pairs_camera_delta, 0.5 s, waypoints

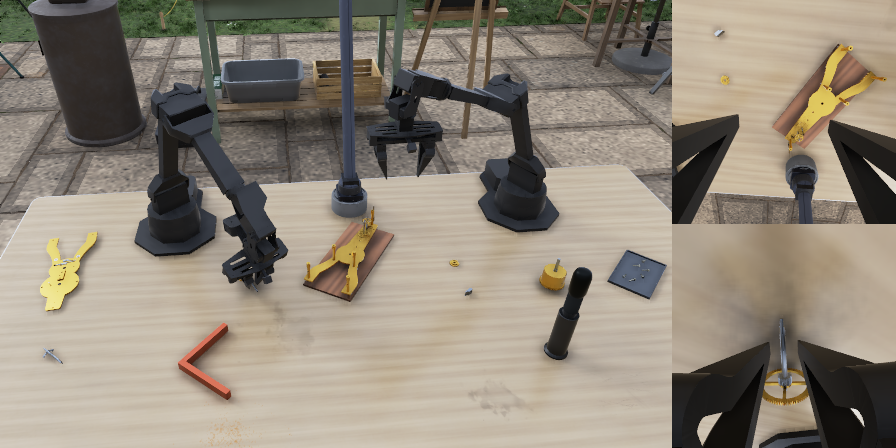R -197 135 1315, -22 59 78, -77 38 -51, 20. L 140 -111 1197, 1 79 61, -99 8 -9, 66. Camera 918, 0 -80 -60

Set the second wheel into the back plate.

R: position x=+0 y=+3 z=+2 rotation rx=+0.0 ry=-0.2 rz=-0.1 | L: position x=+0 y=+0 z=+0
